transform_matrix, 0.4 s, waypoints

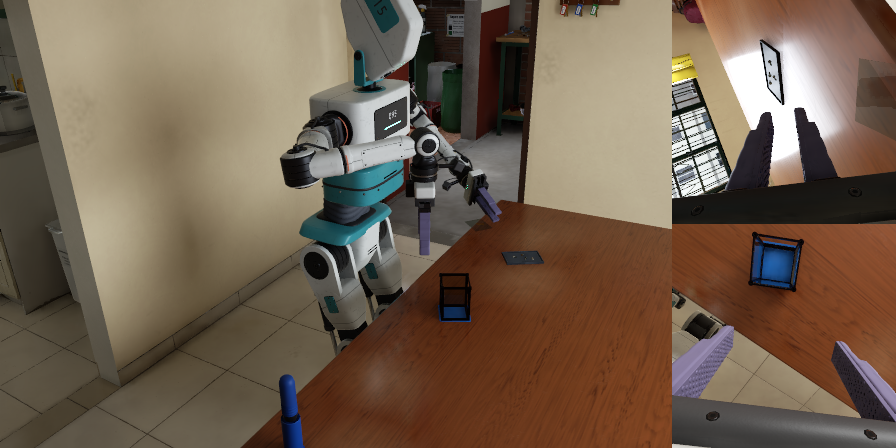R 410 -320 999, 0 1 -100, 47 -88 -1, 110. L 389 274 830, 75 -52 -40, -27 32 -91, 24. Base. Camera 1041 -1621 1700, -52 75 -41, 83 55 -5
right matrix: 0.883 0.469 -0.002 0.410 0.469 -0.883 0.006 -0.320 0.001 -0.006 -1.000 0.999; gripper: 0.110
left matrix: -0.600 -0.268 0.754 0.389 -0.794 0.316 -0.519 0.274 -0.099 -0.910 -0.402 0.830; gripper: 0.024
base: 0.000 0.000 0.000

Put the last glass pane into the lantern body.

right matrix: 0.883 0.469 -0.002 0.410 0.469 -0.883 0.005 -0.320 0.000 -0.005 -1.000 0.998
left matrix: -0.697 -0.023 0.717 0.266 -0.717 0.050 -0.695 0.354 -0.020 -0.998 -0.052 0.791
